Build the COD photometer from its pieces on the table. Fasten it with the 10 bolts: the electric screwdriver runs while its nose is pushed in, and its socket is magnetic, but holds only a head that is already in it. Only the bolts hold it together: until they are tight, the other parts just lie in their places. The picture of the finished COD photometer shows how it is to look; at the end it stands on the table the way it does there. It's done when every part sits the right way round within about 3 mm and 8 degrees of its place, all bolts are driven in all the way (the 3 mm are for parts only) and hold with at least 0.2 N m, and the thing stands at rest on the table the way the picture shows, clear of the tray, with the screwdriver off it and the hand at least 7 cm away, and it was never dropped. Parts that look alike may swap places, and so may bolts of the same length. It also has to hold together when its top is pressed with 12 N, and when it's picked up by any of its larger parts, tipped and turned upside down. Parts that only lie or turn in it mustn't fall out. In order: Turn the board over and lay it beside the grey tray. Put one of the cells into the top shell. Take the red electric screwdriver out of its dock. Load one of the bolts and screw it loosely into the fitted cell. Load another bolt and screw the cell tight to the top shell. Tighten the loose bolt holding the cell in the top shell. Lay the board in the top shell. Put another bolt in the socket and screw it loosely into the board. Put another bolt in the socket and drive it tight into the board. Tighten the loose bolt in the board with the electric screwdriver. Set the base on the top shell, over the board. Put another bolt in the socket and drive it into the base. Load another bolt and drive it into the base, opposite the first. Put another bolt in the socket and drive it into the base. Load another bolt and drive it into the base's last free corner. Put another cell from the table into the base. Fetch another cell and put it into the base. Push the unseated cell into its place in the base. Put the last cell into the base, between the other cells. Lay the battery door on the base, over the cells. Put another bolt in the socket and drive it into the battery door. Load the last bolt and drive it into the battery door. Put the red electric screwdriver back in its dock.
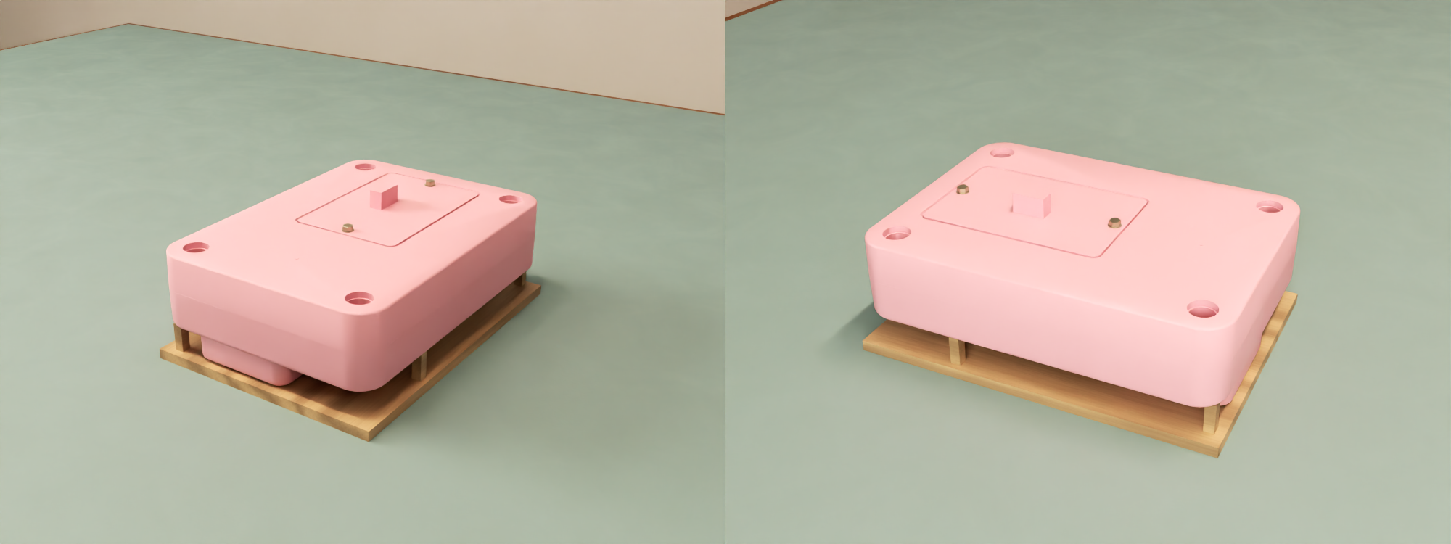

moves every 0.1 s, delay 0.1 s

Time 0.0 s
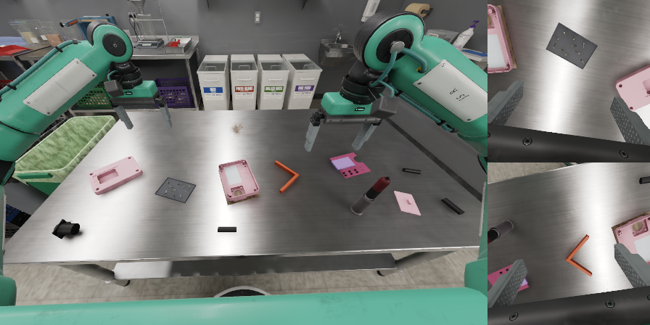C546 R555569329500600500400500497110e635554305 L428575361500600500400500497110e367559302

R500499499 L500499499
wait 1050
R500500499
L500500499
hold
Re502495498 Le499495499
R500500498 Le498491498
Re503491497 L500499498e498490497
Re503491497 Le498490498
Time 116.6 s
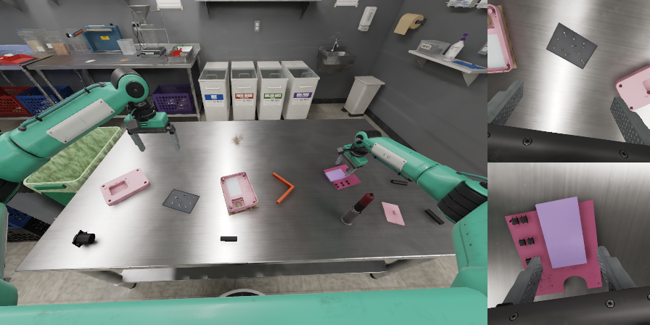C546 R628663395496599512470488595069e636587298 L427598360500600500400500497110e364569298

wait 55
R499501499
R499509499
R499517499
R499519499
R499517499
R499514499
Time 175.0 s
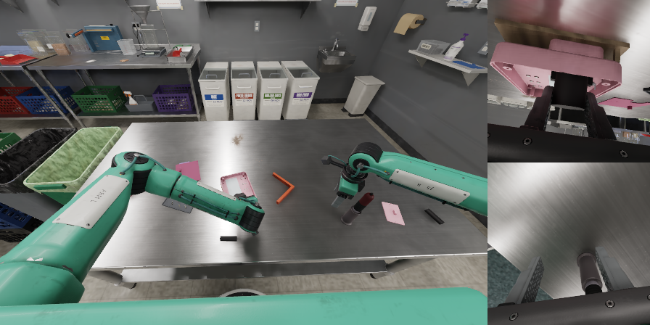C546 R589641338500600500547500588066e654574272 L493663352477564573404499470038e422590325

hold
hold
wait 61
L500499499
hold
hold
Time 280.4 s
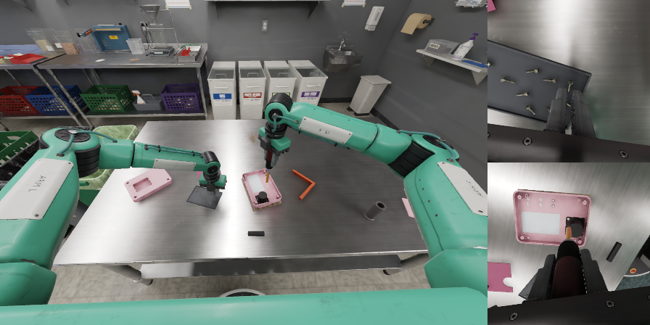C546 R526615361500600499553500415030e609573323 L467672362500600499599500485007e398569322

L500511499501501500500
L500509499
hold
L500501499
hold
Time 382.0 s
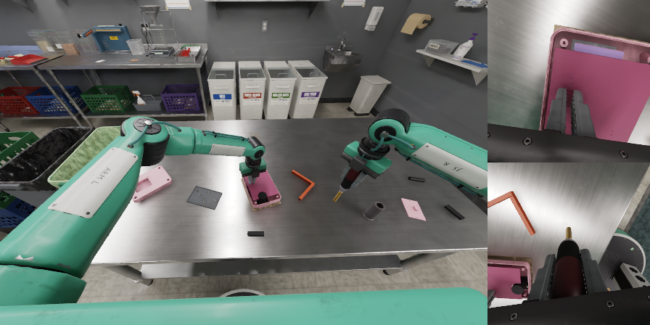C546 R589614338499600499553500415030e654573272 L510664374500600500596500529007e438567331

L499500498
hold
L499499499
hold
hold
hold
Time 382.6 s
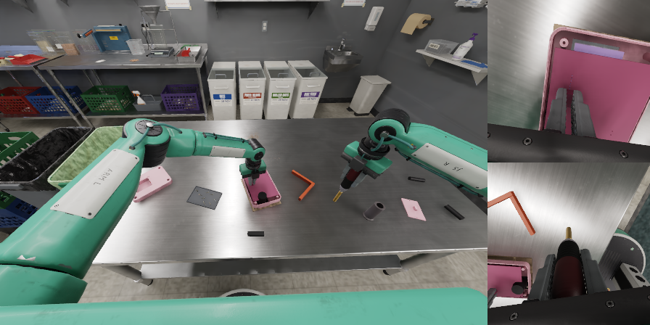C546 R589614338499600499553500415030e654573272 L510665374500600500596500529007e438567331

hold
hold
hold
hold
hold
hold
hold
hold
hold
hold
hold
hold
hold
hold
hold
hold
hold
hold
hold
hold
hold
hold
hold
hold
hold
hold
hold
hold
hold
hold
hold
hold
hold
hold
hold
hold
hold
hold
hold
hold
hold
hold
hold
hold
hold
hold
hold
hold
hold
hold
hold
hold
hold
hold
hold
hold
hold
hold
hold
hold
hold
hold
hold
hold
hold
hold
hold
hold
hold
hold
hold
hold
hold
hold
L499498499
L498497499
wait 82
L500499499
L500500499
L500501499
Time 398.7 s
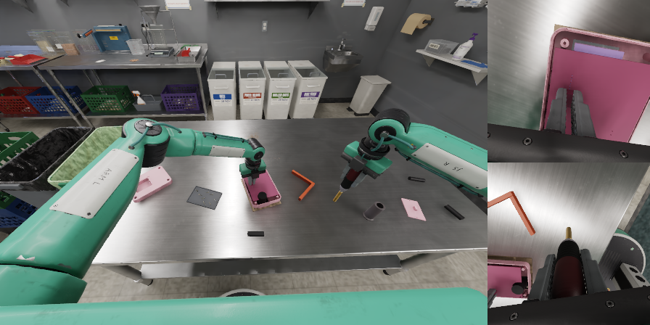C546 R589614338499600499553500415030e654573272 L510665374500600500596500529007e438567331

L499501499
L499502498
L499503498
hold
hold
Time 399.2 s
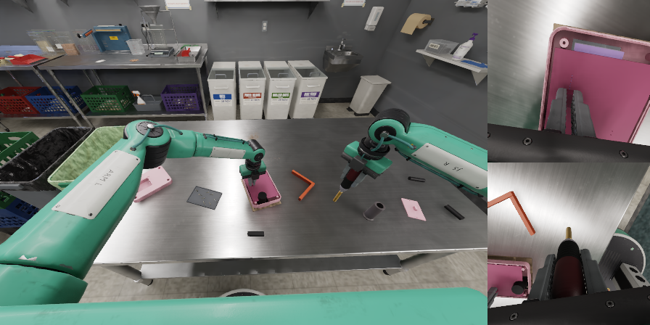C546 R589614338499600499553500415030e654573272 L510667374500600500596500529007e439569331

hold
hold
hold
L499499499
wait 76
L499499499
L499501499
L499502500
L499501500
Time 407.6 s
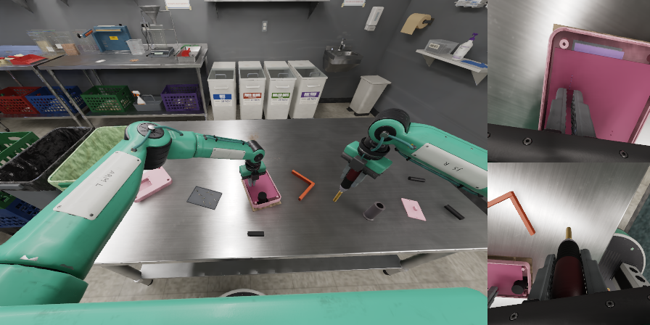C546 R590614338499600499553500415030e654573272 L510667374500600500596500529007e439569331

hold
L498500499500499500500
L498500498
L499499499
L500499499500501500500
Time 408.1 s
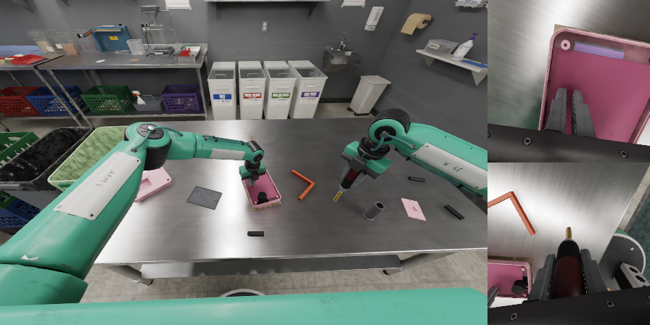C546 R589614338499600499553500415030e654573272 L510668374500600500595500530007e438570331

hold
L499499499501501500500
hold
hold
L499499500500500500500
L498499500500499500500
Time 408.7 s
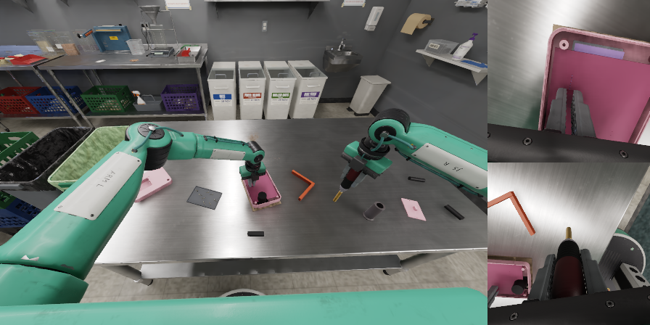C546 R589614338499600499553500415030e654573272 L510668374500600501596500529007e439570331

L497498499
L498498498
L500498498
L502498499500501500500
L501498500500502499500
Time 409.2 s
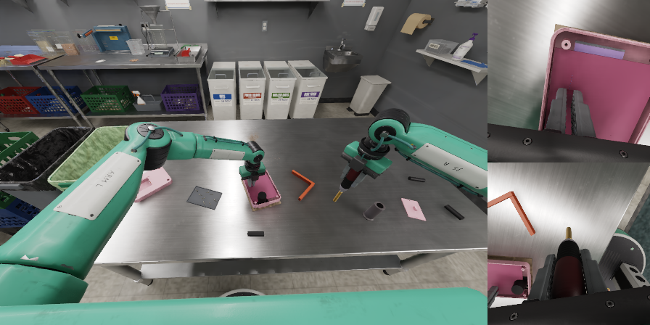C546 R589614338499600499553500415030e654573272 L510668374499600501595500530007e439570331

L499498499500501499500e503500500
L498499497
L499499497500499500500
L499500499
L499499500500499500500
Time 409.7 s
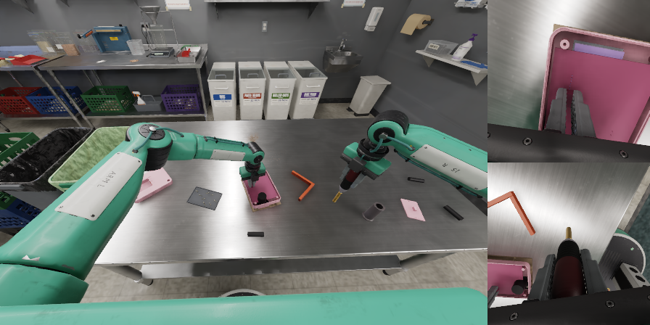C546 R589615338499600499553500415030e654573272 L510669374500600500596500529007e439570331

L498498499
hold
L500498499500501499500
L501499499
hold
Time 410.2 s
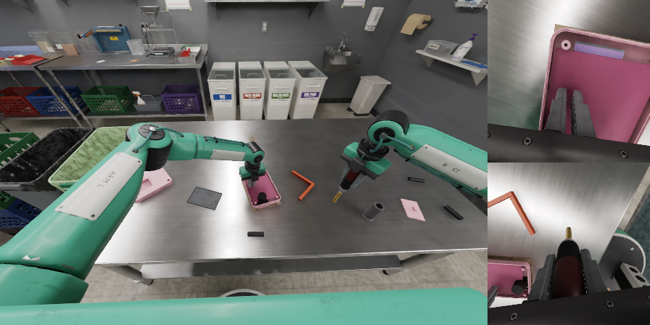C546 R589615338499600499553500415030e654573272 L510669374500600500596500529007e439570331

L499499499
hold
L499499499
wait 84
L499499498501500500514
L499499498500500500511
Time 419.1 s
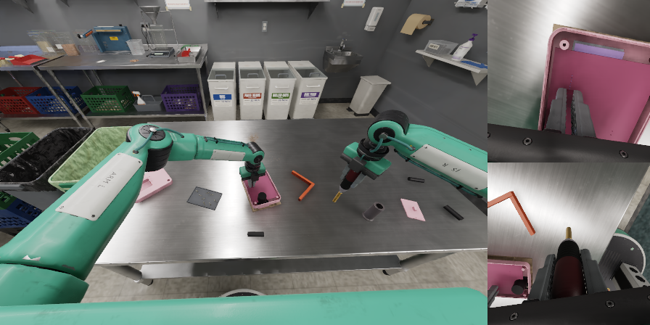C546 R589615338499600499553500415030e654573272 L510669374500600500596500529015e439570331

L499499499500500500500
hold
hold
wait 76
R492498501 L499493499
R481498505 L500483499
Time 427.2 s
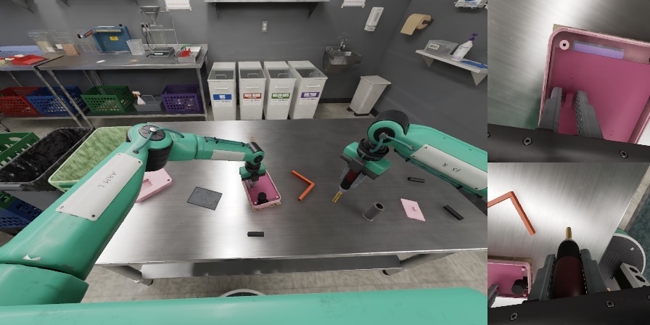C546 R589615338499600499553500415030e654573273 L510669374500600500596500529018e439570331

R468498509 L497477498500495500500
R457498512 L493477496500487500503e493483502
R452497515e472517545 L487484495500477500500
R452497517 L483493494500469500496
R453496518e469499541 L481498493500465500500
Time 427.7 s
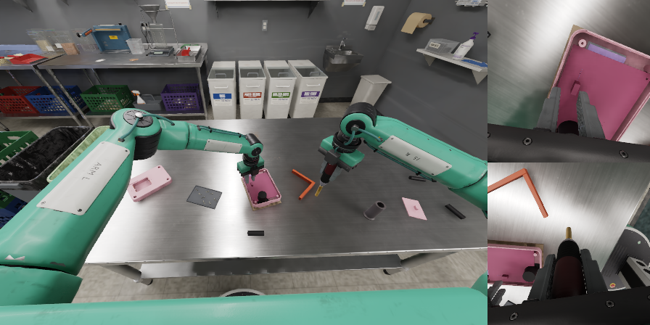C546 R568613345499600499553500415030e642579292 L506658372500600501583500556015e433560331

R452499516e468496539 L480503491500464500500
R453496517e467494537 L481502492500464500500
R452496516e466490537 L480501491499464500500
R452495516 L480501491499464500500
R452494516 L479501491500464500497e485496498
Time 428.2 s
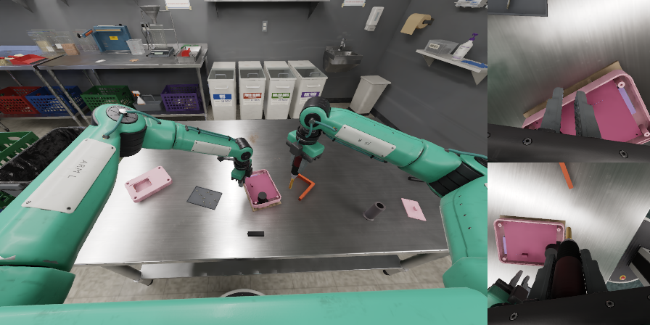C546 R544612354500600499553499415030e624575312 L496660368500600500531500595015e425557330

R452495516 L480501492500463500500
R452498516 L481502492500463500500e488495498
R452499515 L482504491500464500500
R454500515 L482505491500464500500e482508497
R461500512 L481506491500463500500
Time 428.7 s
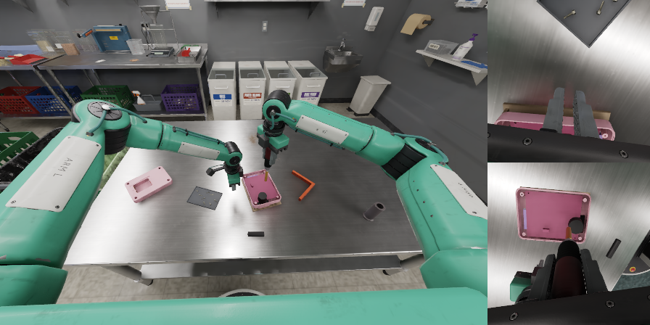C546 R519613363500600499553499415030e602576326 L487663364500600500466500594012e417556329

R471498509 L480506493500463500497
R483497505 L481506492500464500507
R494497502 L482506491500464500500e482509495
R499498499 L482506491500464500500e480513494
L482507492500464500500
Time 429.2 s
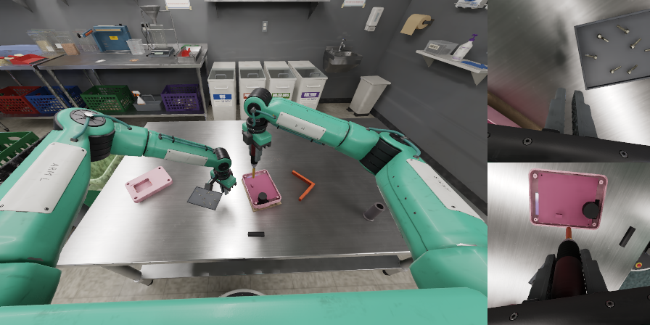C546 R511612366499600500553500415030e594575329 L477666360500600500415500553009e407559326

L482506493500464500500
L482507492500464500500
L482507491500464500500e488503495
L481506492500464500500
L481505492500464500500e482509492
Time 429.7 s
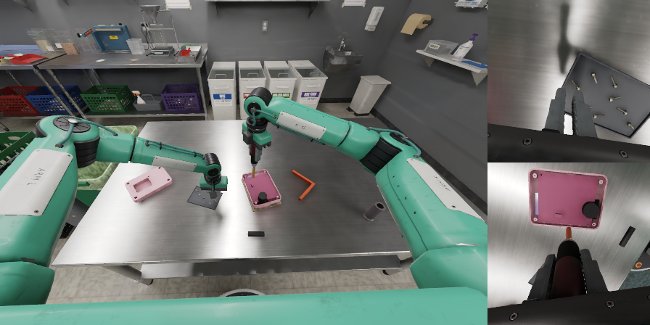C546 R511614366499600499553500415030e595576328 L467672357500600500401500490009e399562323

L482506492500465500500e479517490
L484503494500470500500
L488501496500478500500
L493501496500487500500
L497500498500495500500
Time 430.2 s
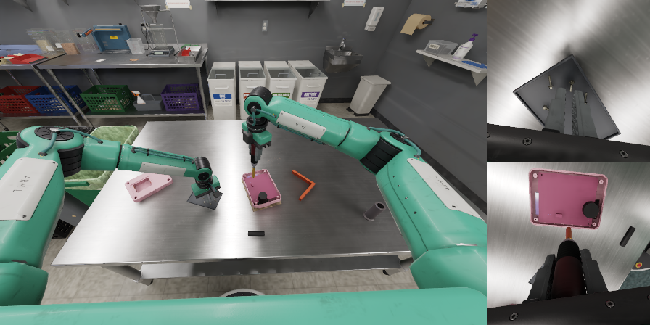C546 R511612366500600499553500415030e595575329 L460672355500600500416500446009e391565319

hold
L500499499500500500500
hold
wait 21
L500501499
L500505499
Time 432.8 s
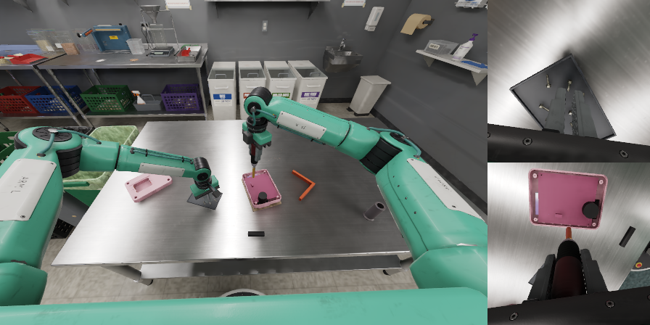C546 R511612366500600499553500415030e595575329 L460672354500600500416500445009e391565319

L501509499500499500500
L501511499
L501510498501499500500
hold
L501501498500500500491
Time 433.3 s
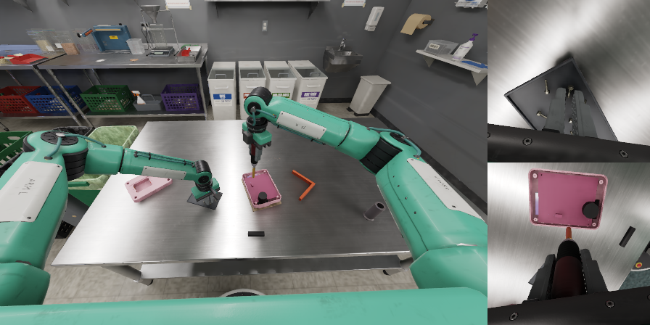C546 R511612366500600499553500415030e595575329 L460677354500600500417500444009e392568319

hold
hold
hold
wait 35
L500498498e502498501
L500489498500501500500
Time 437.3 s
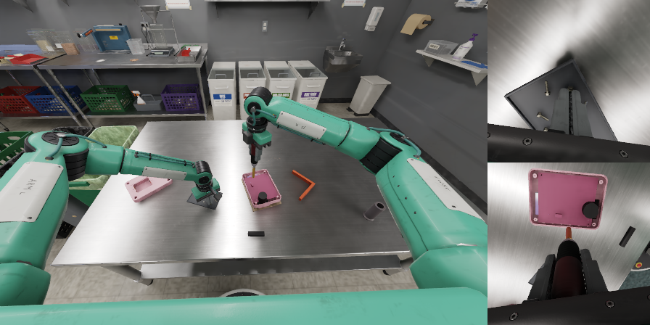C546 R511612366499600499553500415030e595575329 L460677354500600500417500444002e392568320

L502480499501505500500
L503482499501516500500
L503489499501527500500e503493502
L503495499501534500500
L503497499501536500500
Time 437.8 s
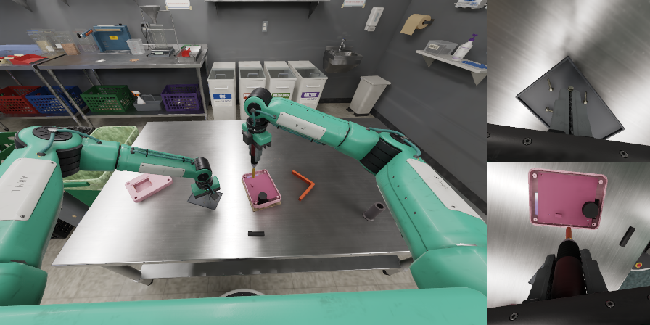C546 R511613366500600499553500415030e595576329 L461671354500600501405501469002e392563320

L503497499502536501500e504497502
L504496499502536501500
L504496499503536501500
L504498499503537501500e505496503
L504497500503537501500
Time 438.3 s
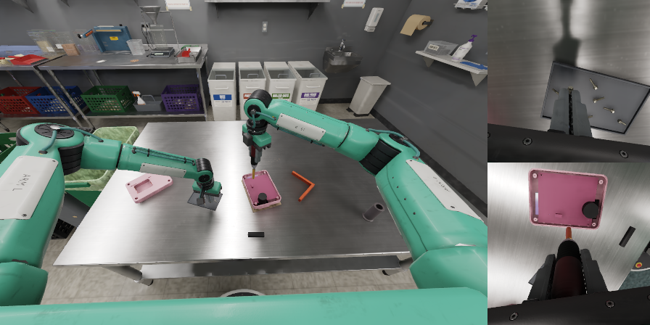C546 R511614366500600499553500415030e595577329 L463671354501600505406499534002e393562320

L505496500503536502500e500503500
L504495500504536502500e497507498
L504496499505536503500
L505496500506536503500
L505497500506536503500
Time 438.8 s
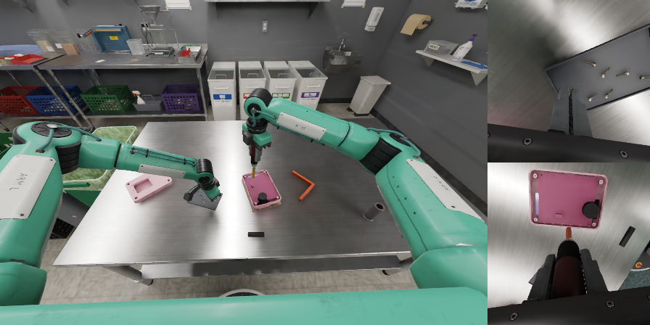C546 R511614366500600499553500415030e595576329 L465670354502599511447492584002e393562320

L505496501507535504500e500500500
L506496500508535504500e498504499
L506496499508535505500
L505495500509535506500
L506494501510534507500e499502499
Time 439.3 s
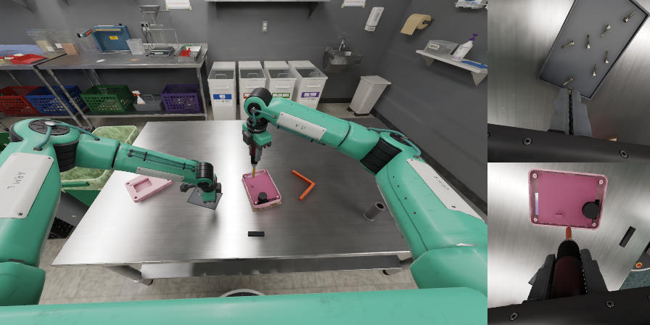C546 R511612366500600499553500415030e595575329 L468666355505598522510478597002e393559320

Re499500500 L507495500511534508500
L507495500512533509500e501501501
L508493501514532509500e498506499
Re499501500 L507497500515531510500
L507493503516530511500e498508499
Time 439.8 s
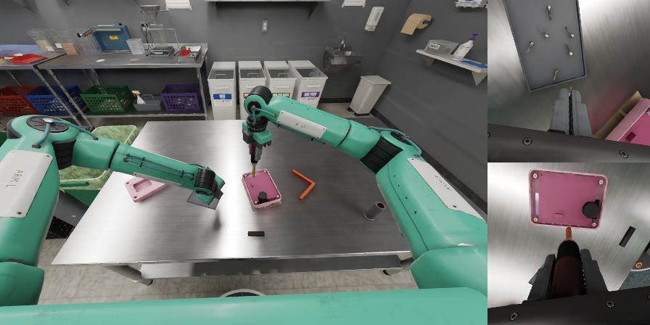C546 R511610366499600499553500415030e594573329 L471662356508592539566466567002e392557320

Re500495499 L509491502518529512500e497512498
L508495500520527513500
L509490503523525513500e499516498
R498500498 L509494502524522513500e494531494
R488497499 L509491503528519513500e497533495
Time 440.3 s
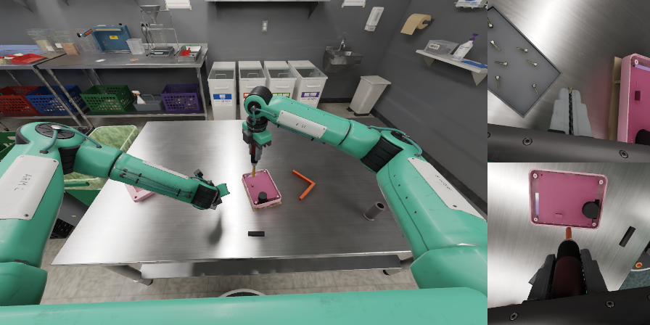C546 R511613366500600499553500415030e594575329 L476661357513576564595472514002e391569319

R476497497 L510490503530516512500e500534495
R463494496e469489510 L511487503533513511500e504536495
R455492496e463482511 L510486503534509509500e504541492
R453494495 L510487503533506505500e506541492
R457496496 L509489507528503502500
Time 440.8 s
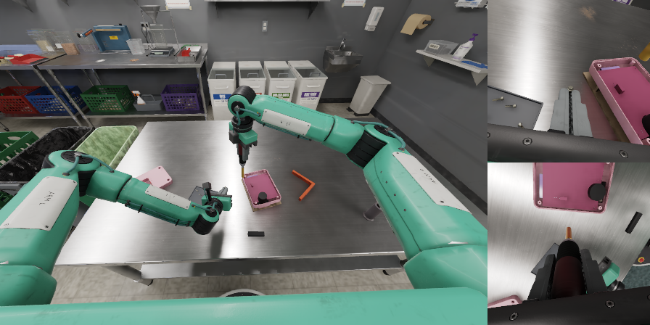C546 R495611365500600499553500415030e578570334 L481654360520535591598495480002e392587316

R470503497 L509495513517501501500
R485507499 L507500516507500500500
R497506499 L504501511
L502500503
hold
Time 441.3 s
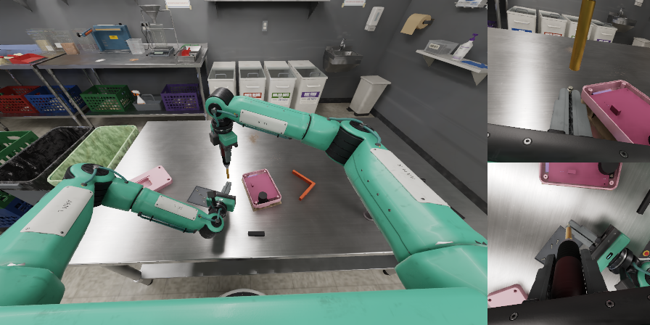C546 R483613364500600499553500415030e571570334 L484653365522515596598500478002e396591316

hold
hold
hold
hold
hold
R500498499
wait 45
R501501499
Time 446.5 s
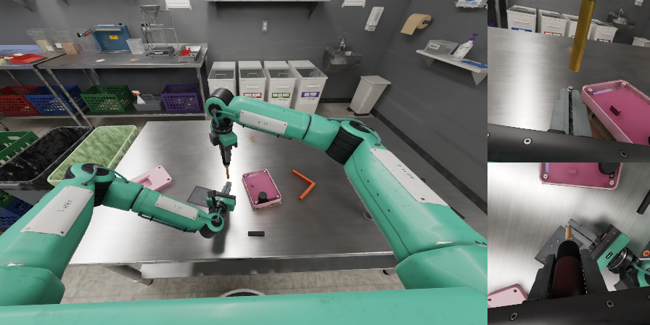C546 R483612365500600499553500415030e571570334 L484653366522515596598500478002e396591316

R501507499
R502512499
R502512500
R501509500
hold
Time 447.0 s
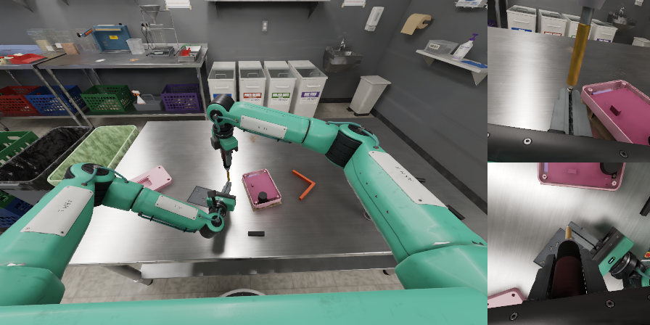C546 R484618365500600499553500415030e571573334 L484653366522515596598500478002e396591316

hold
hold
R501498499
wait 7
R501500499
R501501499
R501503499
